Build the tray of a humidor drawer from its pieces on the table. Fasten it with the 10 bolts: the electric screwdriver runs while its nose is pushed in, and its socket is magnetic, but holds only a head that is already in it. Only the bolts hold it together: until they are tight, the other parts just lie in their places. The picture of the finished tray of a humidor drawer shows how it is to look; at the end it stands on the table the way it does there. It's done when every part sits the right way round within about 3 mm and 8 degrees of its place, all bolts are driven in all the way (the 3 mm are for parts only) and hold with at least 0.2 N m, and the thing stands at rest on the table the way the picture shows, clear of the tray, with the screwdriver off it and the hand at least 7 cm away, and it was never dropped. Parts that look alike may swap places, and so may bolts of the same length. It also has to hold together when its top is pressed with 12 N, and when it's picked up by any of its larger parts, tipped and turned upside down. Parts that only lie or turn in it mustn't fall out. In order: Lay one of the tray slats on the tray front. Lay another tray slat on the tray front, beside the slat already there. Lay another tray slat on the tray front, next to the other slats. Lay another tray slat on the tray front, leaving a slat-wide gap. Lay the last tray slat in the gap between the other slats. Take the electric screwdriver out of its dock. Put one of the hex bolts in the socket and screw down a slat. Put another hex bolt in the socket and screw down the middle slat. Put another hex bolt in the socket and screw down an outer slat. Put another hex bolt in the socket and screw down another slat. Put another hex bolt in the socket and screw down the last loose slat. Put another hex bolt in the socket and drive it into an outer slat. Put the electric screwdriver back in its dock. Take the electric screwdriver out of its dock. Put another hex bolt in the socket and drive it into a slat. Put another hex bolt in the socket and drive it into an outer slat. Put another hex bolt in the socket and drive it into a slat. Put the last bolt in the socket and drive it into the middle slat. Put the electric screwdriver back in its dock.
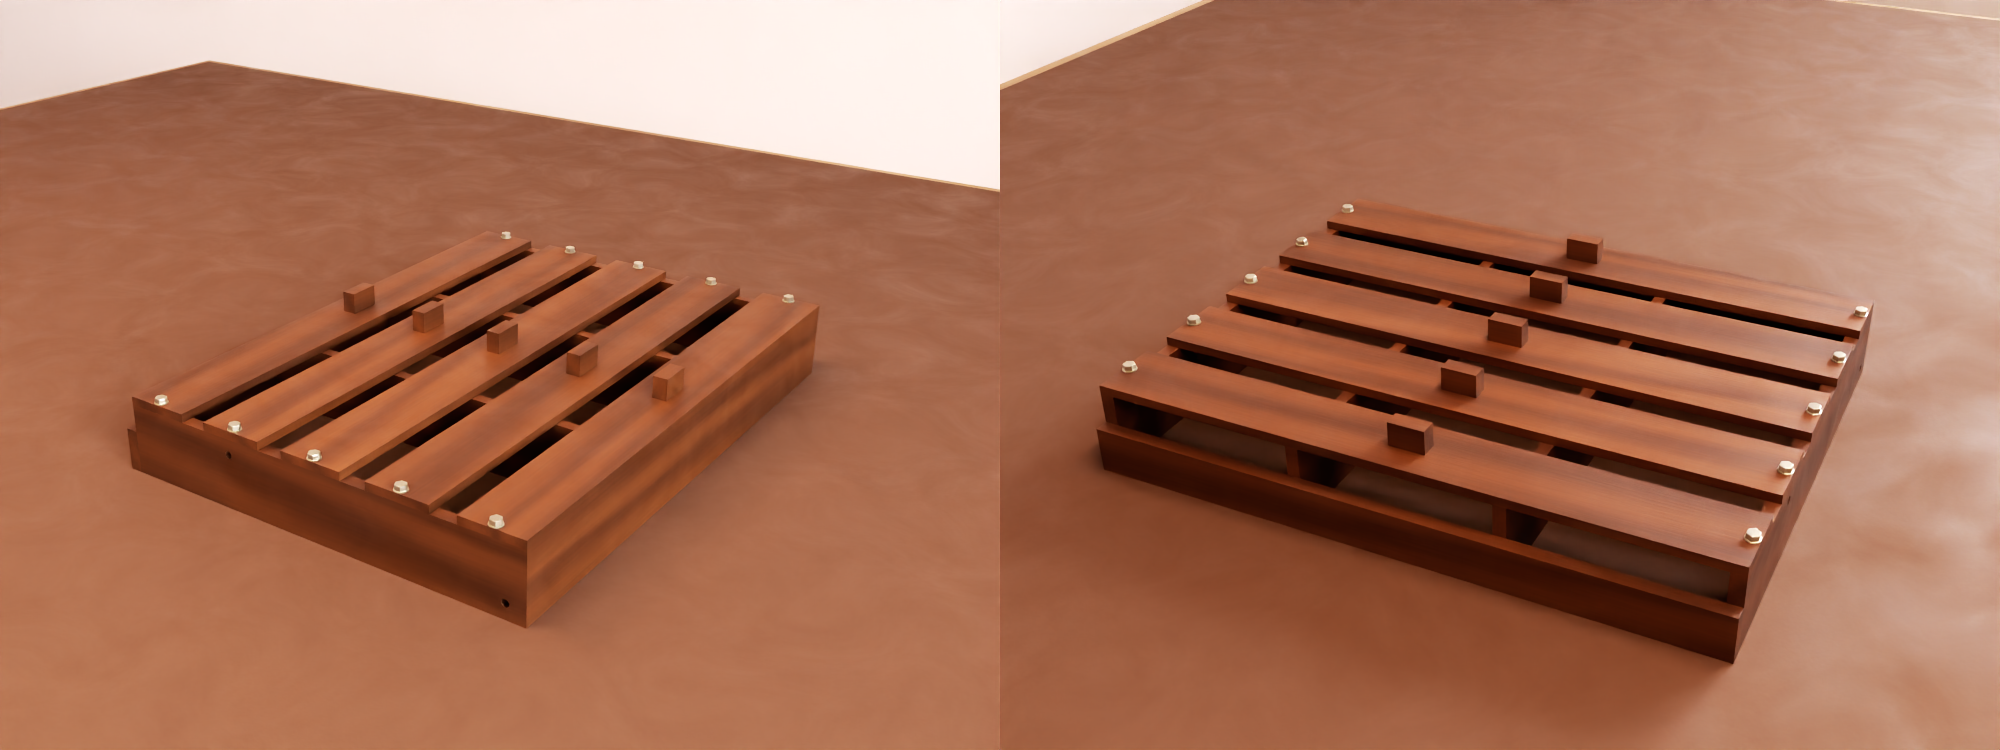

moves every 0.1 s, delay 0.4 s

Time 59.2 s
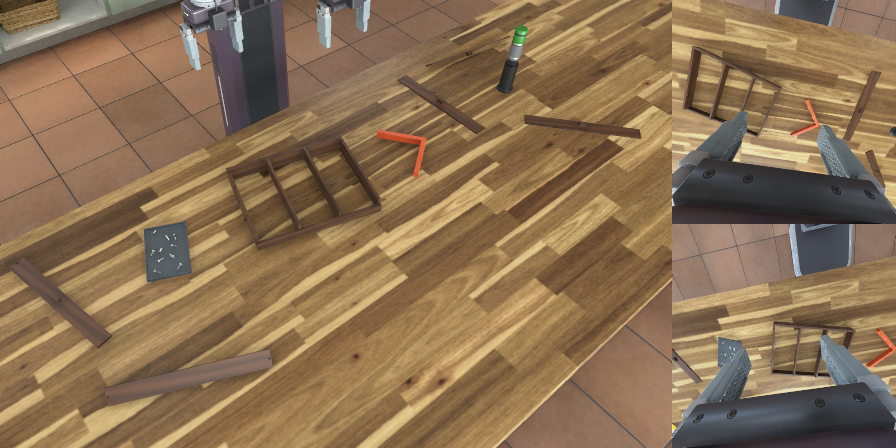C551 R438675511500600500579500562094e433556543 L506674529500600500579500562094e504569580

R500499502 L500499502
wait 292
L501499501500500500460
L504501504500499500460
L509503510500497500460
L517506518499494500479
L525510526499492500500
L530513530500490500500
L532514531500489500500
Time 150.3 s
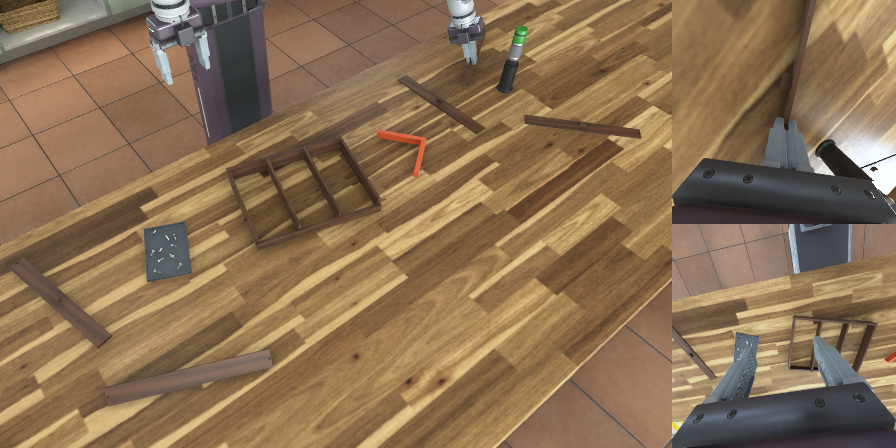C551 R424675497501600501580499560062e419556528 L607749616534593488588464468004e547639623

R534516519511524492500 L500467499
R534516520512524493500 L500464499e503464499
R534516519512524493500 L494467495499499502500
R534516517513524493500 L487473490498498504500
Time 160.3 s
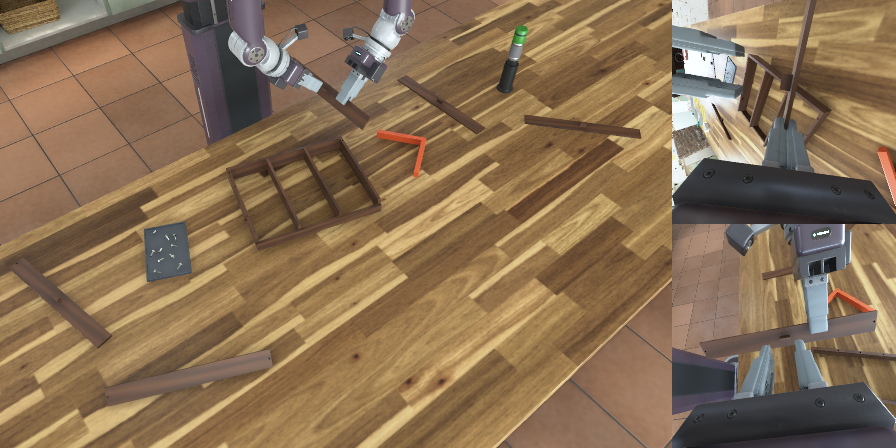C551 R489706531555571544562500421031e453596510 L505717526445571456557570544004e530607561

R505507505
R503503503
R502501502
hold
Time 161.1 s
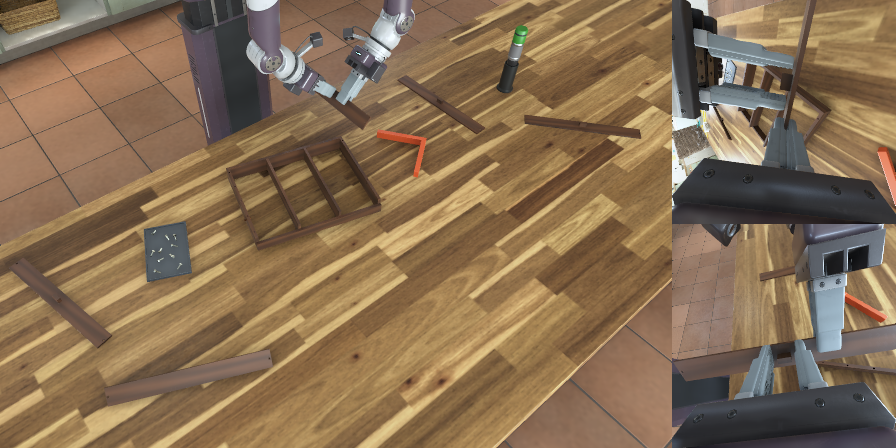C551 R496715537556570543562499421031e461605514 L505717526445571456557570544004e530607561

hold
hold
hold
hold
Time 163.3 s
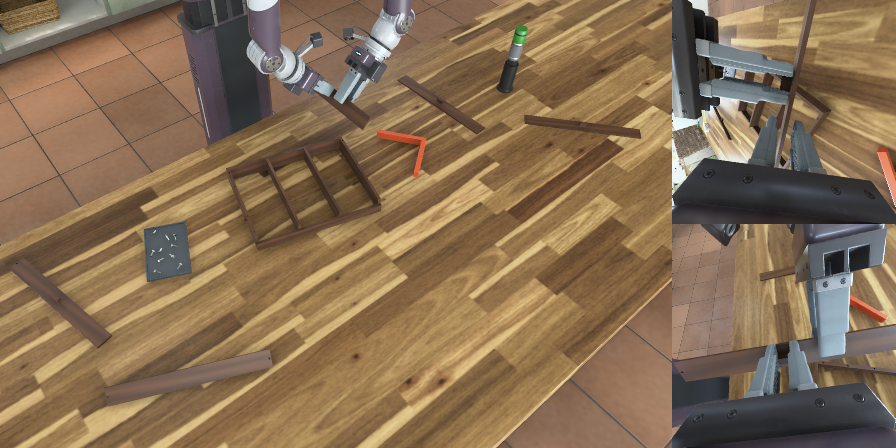C551 R496715537556570543562499421017e461605514 L505717526445571456556570544022e530607561

R499498501 L514480512
R496496499499499500500 L519477515
R493495495497497500500 L522479519502500498500
R489498492495493502500 L524487524505500495500
R486504490493487506500 L526498527508500490500
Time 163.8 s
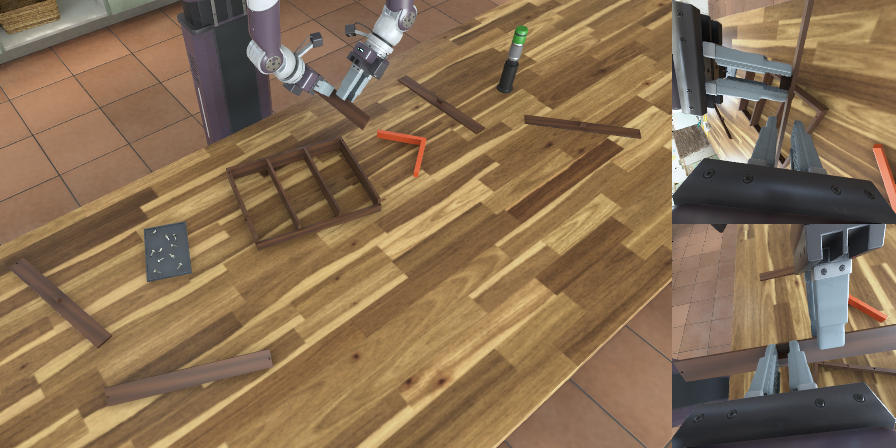C551 R496715537556570543562499421017e461605514 L507714528445571456556570544022e532605563

R483509487490482510500 L528506531510501487500
R482511485487478511500 L529511535512501485500
R483512483485477511500 L530513536512500484500
R484513483484477510500 L532513537512500484500
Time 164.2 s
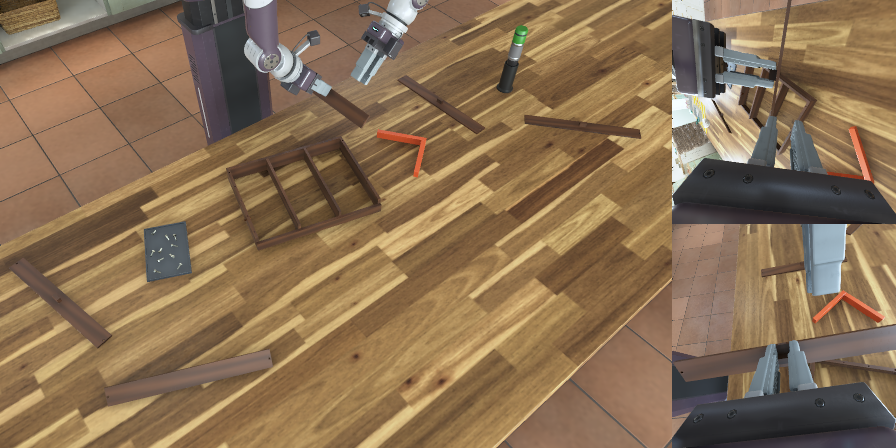C551 R494714535553573543566496425017e459603513 L517706536448575458559567546022e537595570

R484513482483476508500 L533513537513500484500
R484513482482476507500 L532513536513500484500
R484512482483477505500 L530513535513500484500
R484510483484477503500 L529511535512500484500
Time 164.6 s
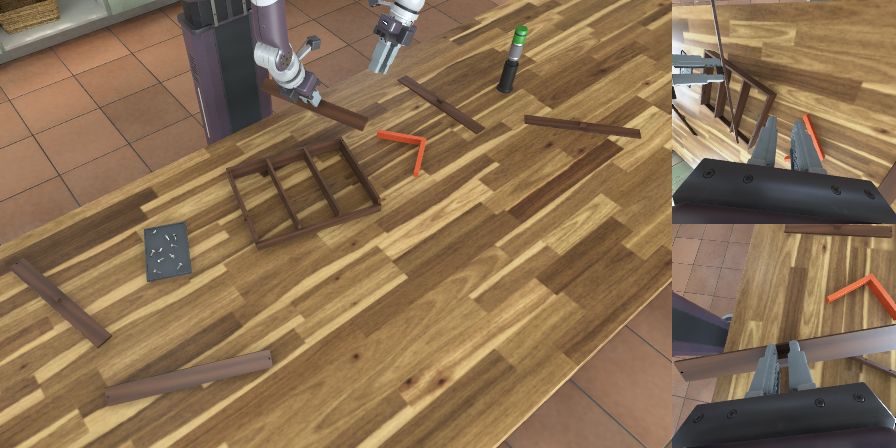C551 R487718528529586542586496449017e462600512 L529710550465589471570546555022e539591576

R485510483485477502500 L525509530510500486500
R487510483486477501500 L518506522508500490500
R487511483488477499500 L511503513505500494500
R488510484491478498500 L504501506
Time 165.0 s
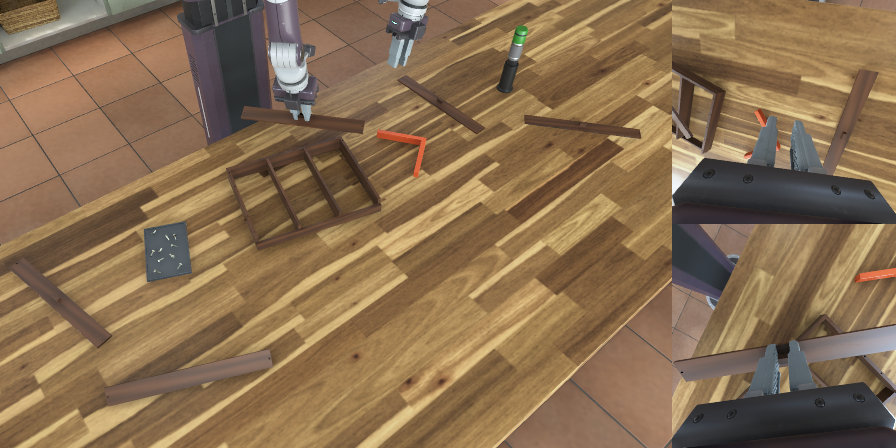C551 R481724520508596526598496482017e466600514 L543716565485598488577519561022e542591579

R489508487493481500500
R491505492495487502500
R494503496497493502500
R497501499498497502500
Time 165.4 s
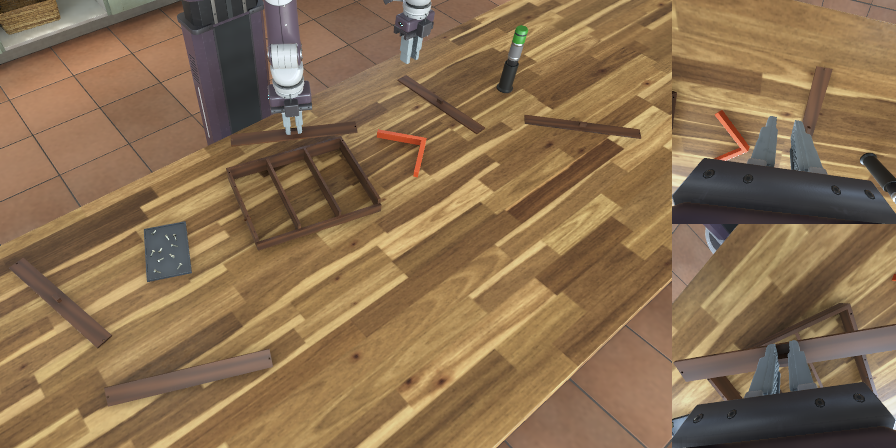C551 R475729512503600508598496517017e465603516 L552719575499600499578501562022e544592581

R499500501499499501500
hold
hold
hold
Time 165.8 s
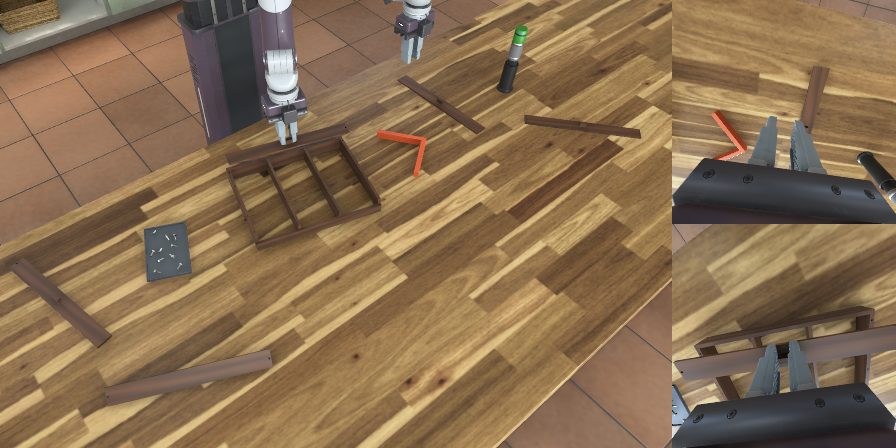C551 R472731508501600501593499537017e465605514 L552719575500600499578500562022e544592581

hold
hold
hold
hold
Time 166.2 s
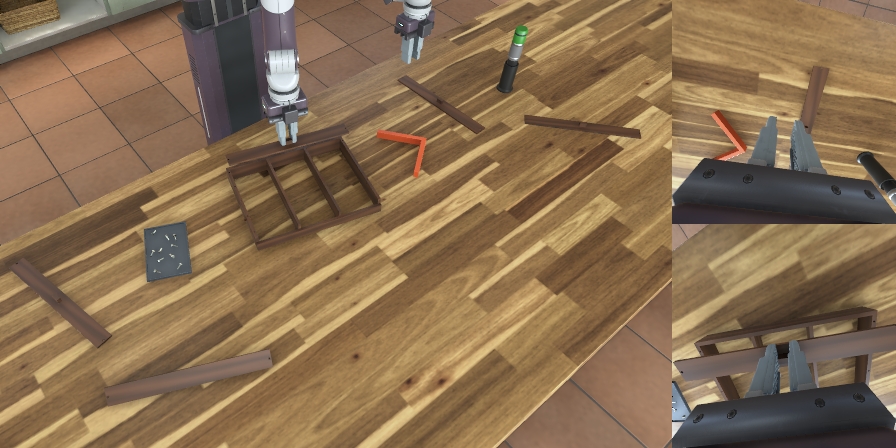C551 R472732508500600500592500538017e466605514 L552719575500600500578500562022e544592581

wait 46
R498501501
R497504501
R497509502
R497514503
R497516503500499499500
R497515503
R497511503
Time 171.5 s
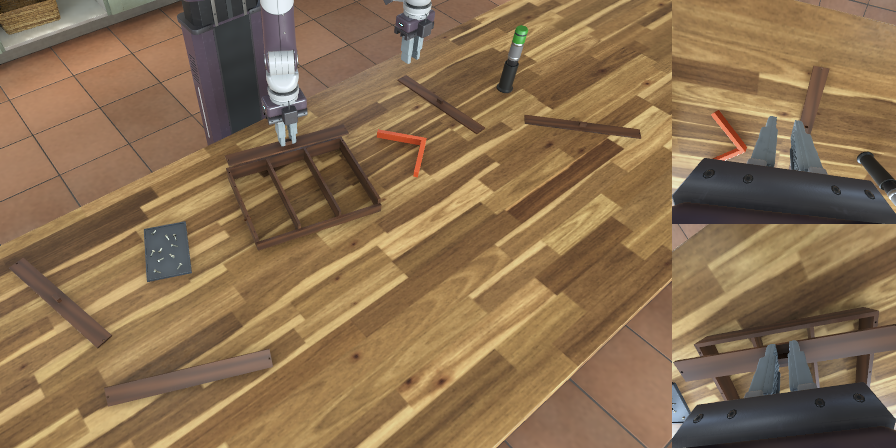C551 R472733508500600500592500538017e466606514 L552719575500600500578500562022e544592581

R498507502500500500500
R499504500
R499503500
R499502500
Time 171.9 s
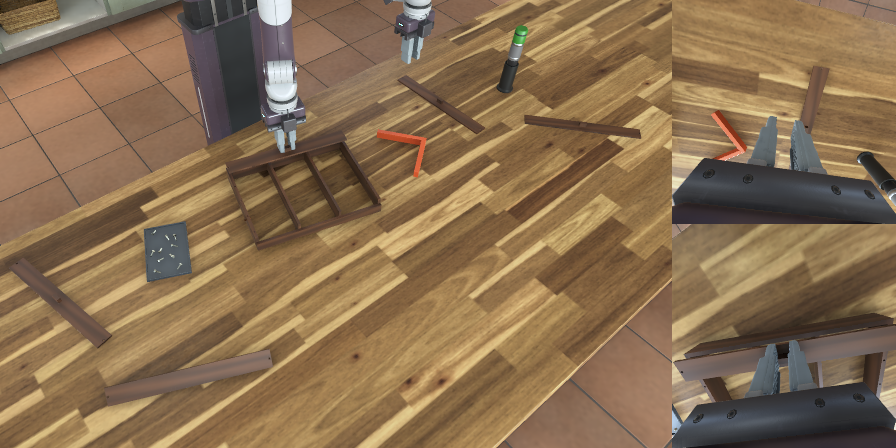C551 R471739509500600500592500539017e464613515 L552719575500600500578500562022e544592581

R499501500
hold
hold
hold
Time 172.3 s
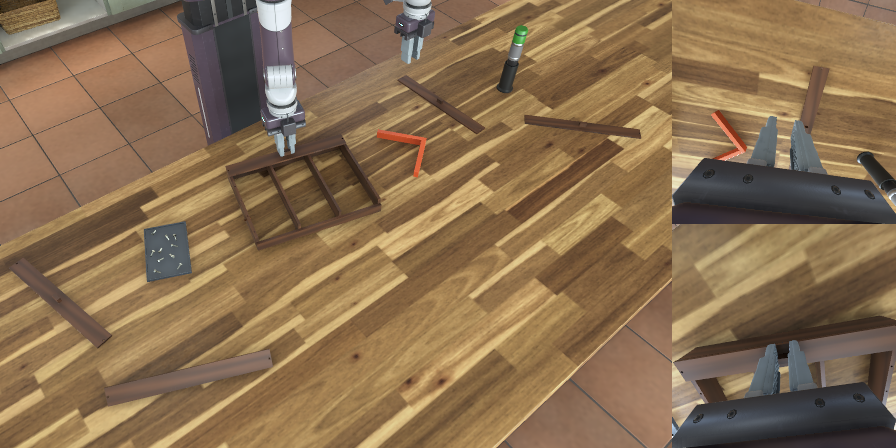C551 R471742509500600501592500539017e464616515 L552719575500600500578500562022e544592581

hold
hold
hold
hold
hold
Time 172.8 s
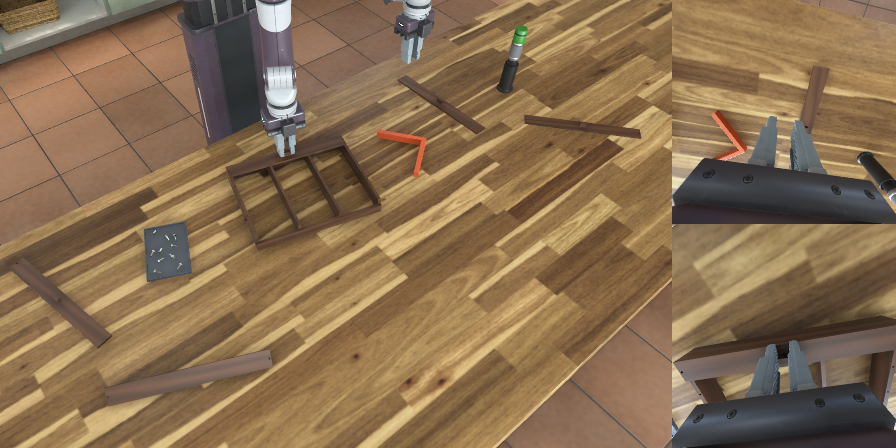C551 R471742509500600500592500539017e464616515 L552719575500600500578500562022e544592580

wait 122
R499500500500500500515
hold
hold
hold
R499497501 L499500501500500501500
R498493502 L501501501499500503500
R498486502 L505502500497502506500
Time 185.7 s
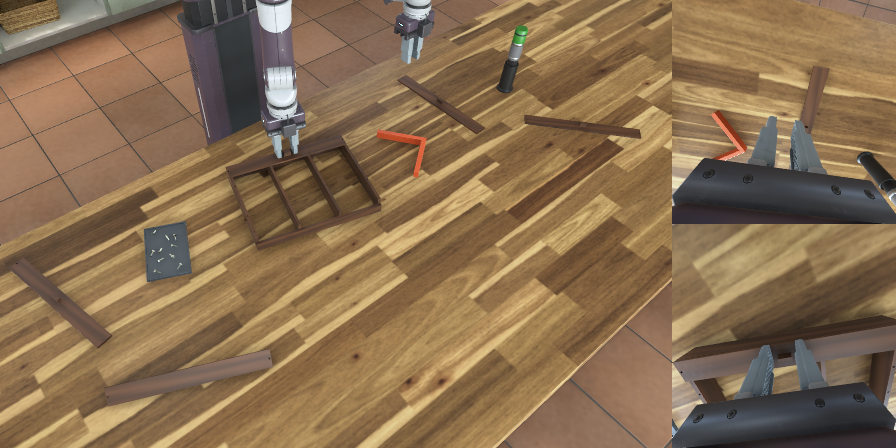C551 R471743509500600500592500539032e464616515 L552719575500600500578500562022e544592581

R499479501501500500500 L510503500495506508500
R499476500503500500500 L515504503495513507517
R495479499506500501500 L519505505496521503500
R488483496508500501500 L522506505497526498500
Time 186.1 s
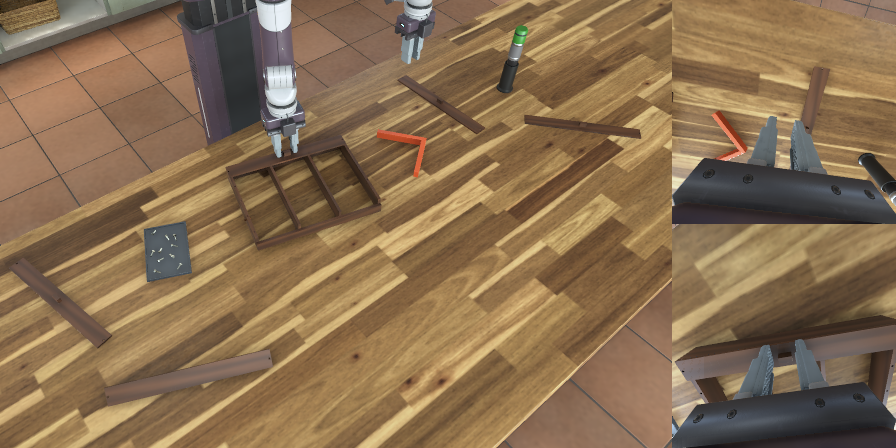C551 R470741509500600500592500539032e464615515 L552719575498600499579502562022e546592580

R479485489508500501500 L524507504498529496500
R470485483 L524507504498531495500
R464484479498500500500 L524507505498532495500
R462483478494500499500 L524507506499531495500
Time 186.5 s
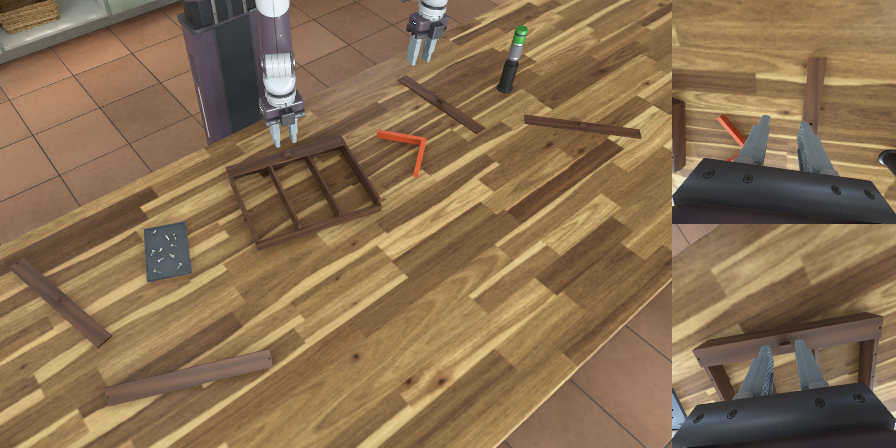C551 R470732509500600505592499539032e463606513 L559721576488599494588513545039e554596586

R462483477493500500500 L525507507499531495500
R466486479494500500500 L525507507499531495500
R476490485496500500500 L526507505500531495500
R485494492497500500500 L526507505500530495500
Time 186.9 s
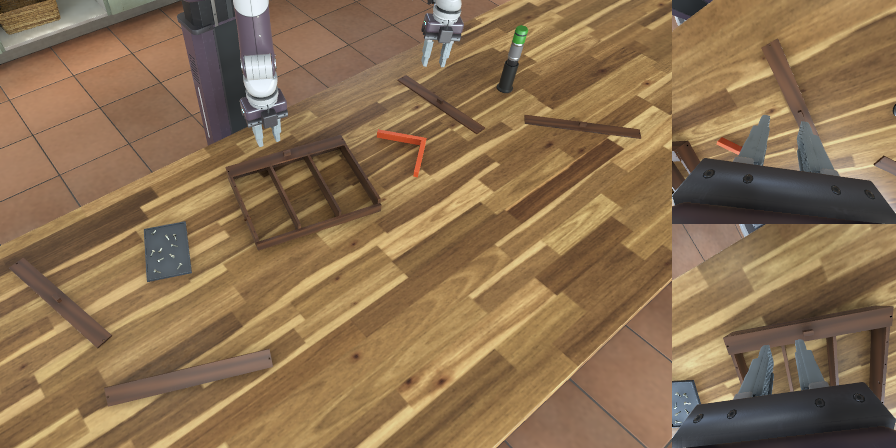C551 R459726501499600510592497539032e454599504 L570725578491600496600509501039e557600589

L524506506500529496500
L521504505500526497500
R498500503 L514502504501518498500
L508501502501510498500
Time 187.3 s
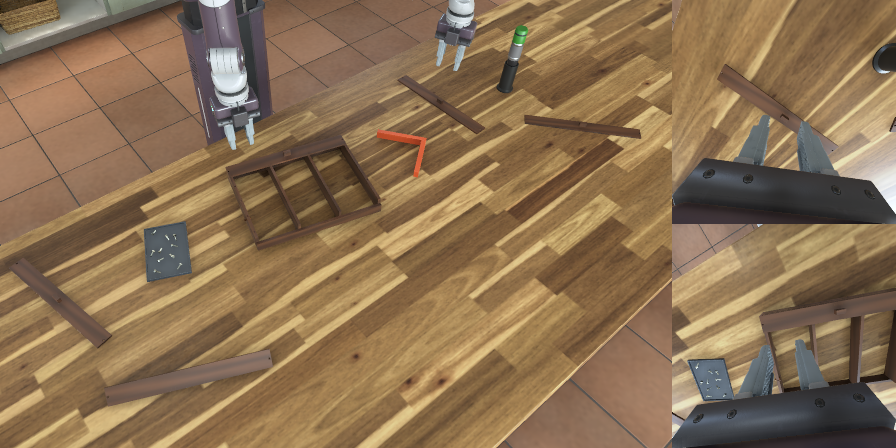C551 R446719492501600502592498539032e441593500 L581728581496600498589502455039e560606592

L503499501500504498500
hold
hold
hold
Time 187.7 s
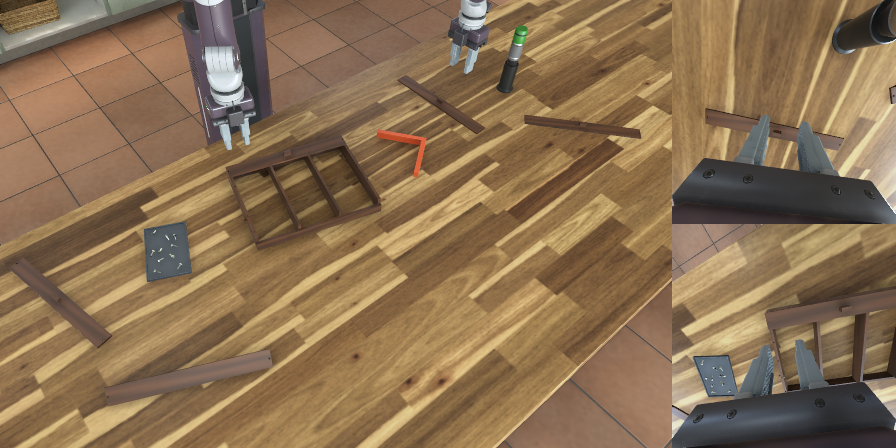C551 R445719491501600500592499539032e440592500 L590731583499600500567500425039e561611594

L499499500
hold
hold
B500499500
B500491500
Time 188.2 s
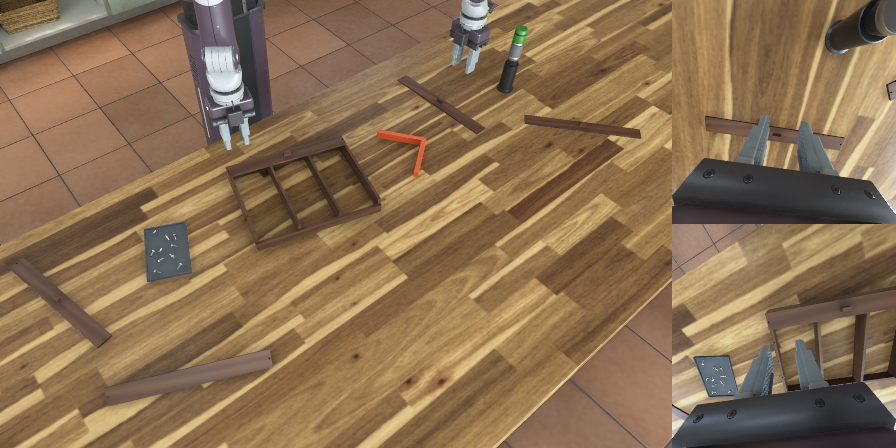C551 R445719491501600500592499539032e440592500 L591731583501600500564499423039e561611594

B499477500
B499465500
B499461500
B499469500
B500484500
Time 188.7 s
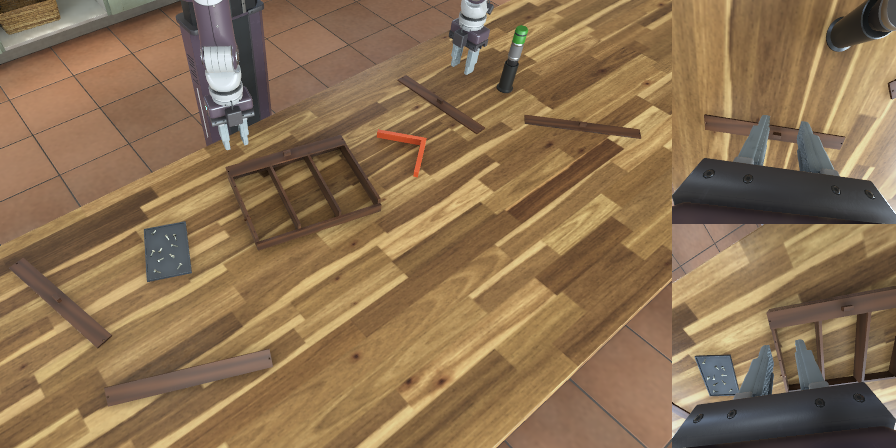C551 R443718490500600500592500539032e439592499 L590731582500600499564499423039e560611593

hold
hold
hold
hold
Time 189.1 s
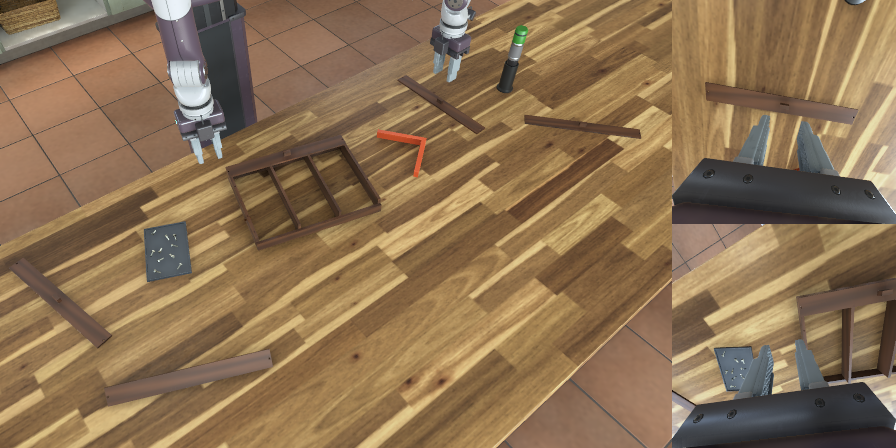C551 R429719479501600501592498539032e427592491 L576730571502600500564499423039e548610584

hold
hold
hold
hold
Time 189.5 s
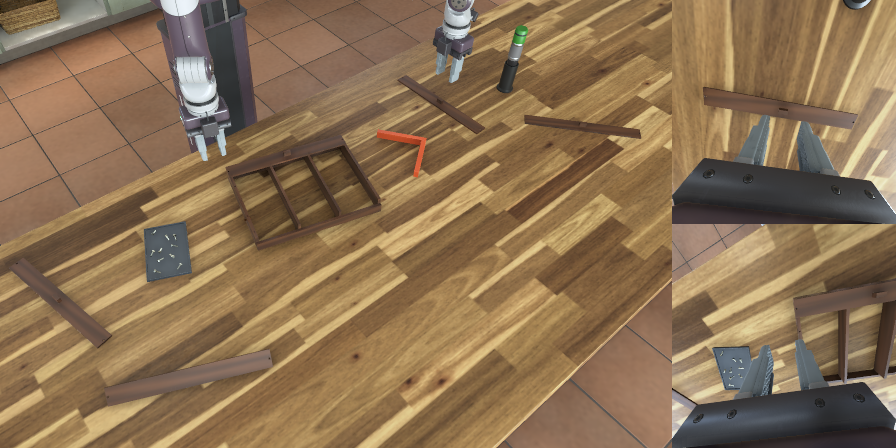C551 R432718481500600500592500539032e427592490 L579731573500600499564499423039e548611584

hold
hold
hold
hold
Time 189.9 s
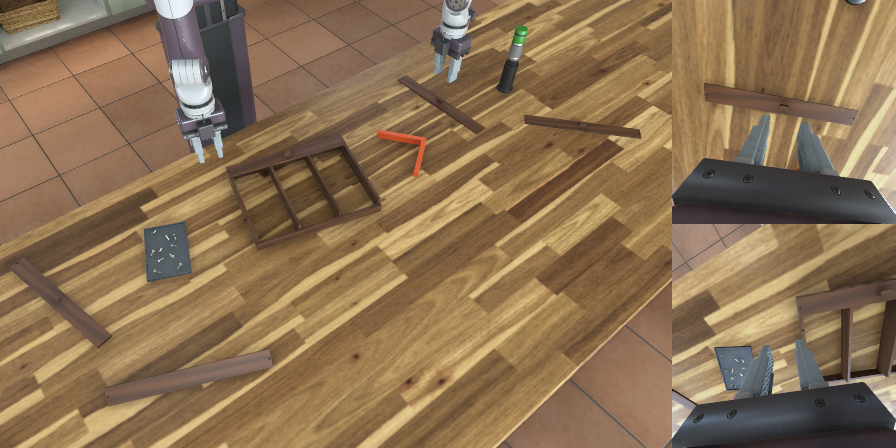C551 R431719480501600500592499539032e427592490 L577731572501600500564499423039e548611584

hold
hold
hold
hold
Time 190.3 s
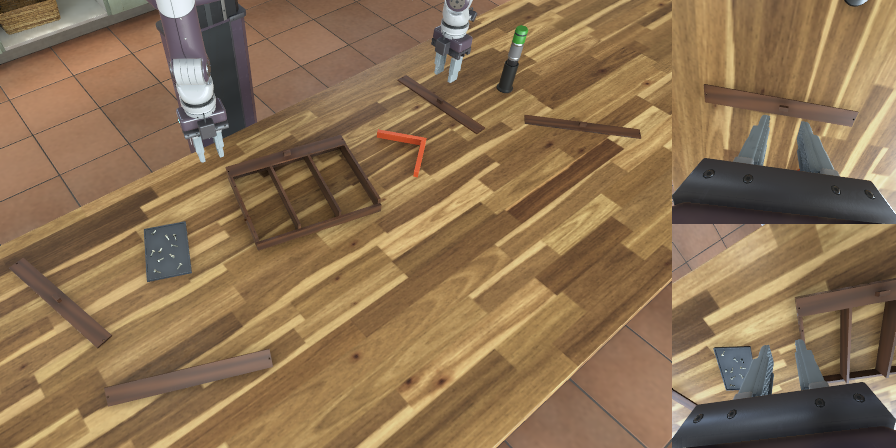C551 R431719481501600500592499539032e427592490 L577731573501600500564499423039e548611584

hold
hold
hold
hold
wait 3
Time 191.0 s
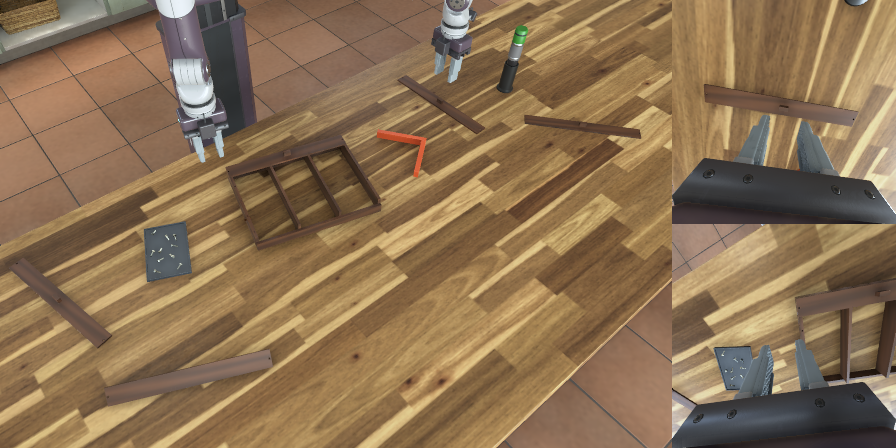C551 R431719481501600500592499539032e427592490 L578731573501600500564499423039e548611584

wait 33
L499500500500500500492
L499504501
L499509501
L499517501
L500524501
L500526502
L499524501
L499520500
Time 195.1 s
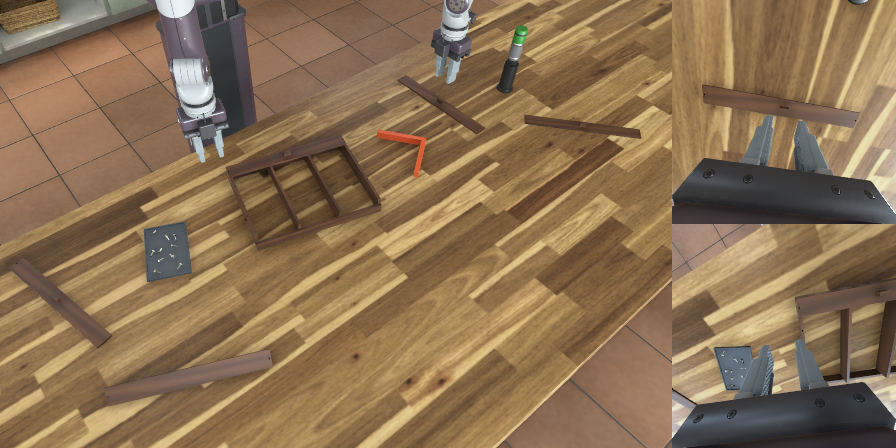C551 R431719481501600500592499539032e427592490 L577733573501600500564499423031e548613584

L499516500
L499513501
L499511501
L499508500
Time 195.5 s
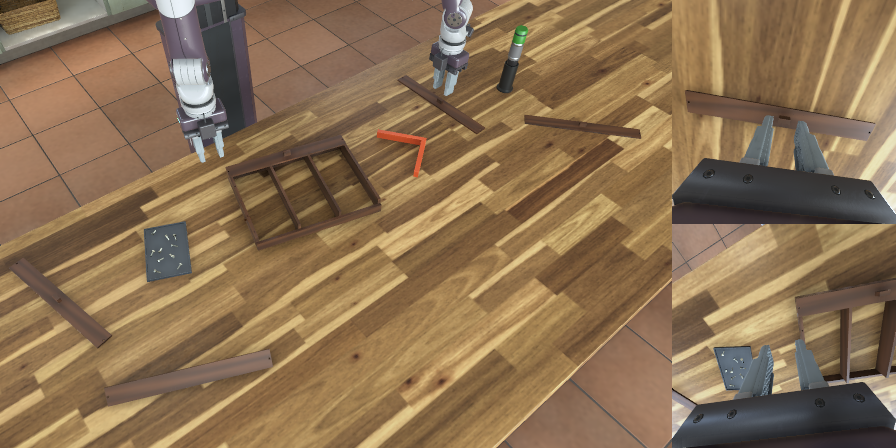C551 R431719481501600500592499539032e427592490 L578744573500600500564500423031e549624584

L499504500
L500501500
hold
hold
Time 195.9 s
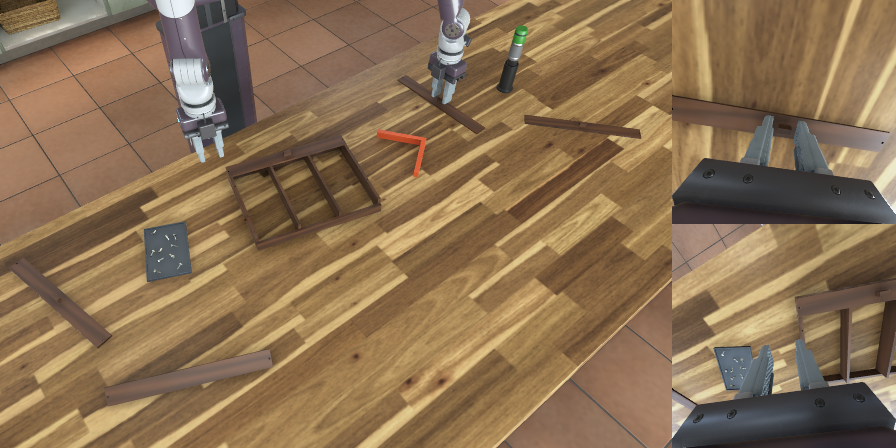C551 R431719481501600500592499539032e427592490 L578751573500600500564500423031e548631584

L499499501500500500469
hold
hold
hold
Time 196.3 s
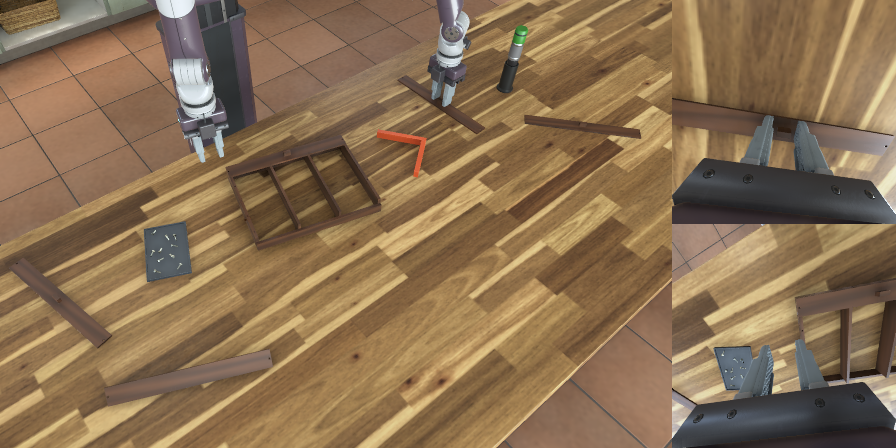C551 R431719481501600500592499539032e427592490 L578752573501600500564499423031e548632584

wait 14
L499496500
L498491500
L498483499
L500472499
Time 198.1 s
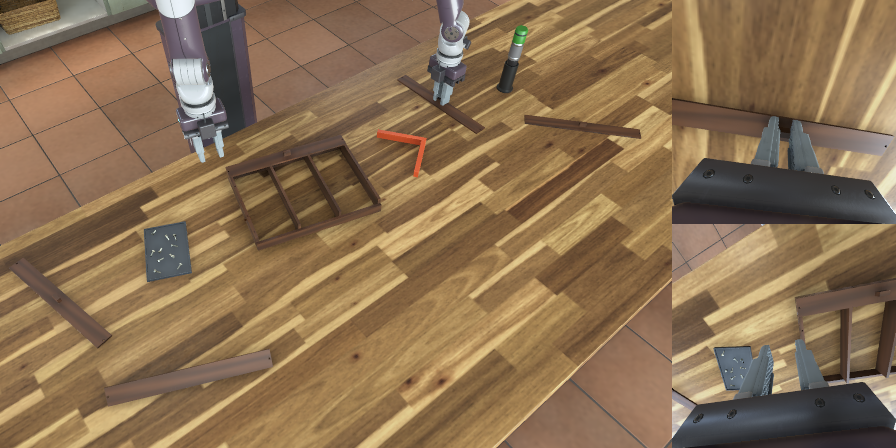C551 R431719481501600500592499539032e427592490 L578752573501600500564499423017e548632584

L499466499
L497464498500499501500
L491470493500496501500
L481479485500493501500
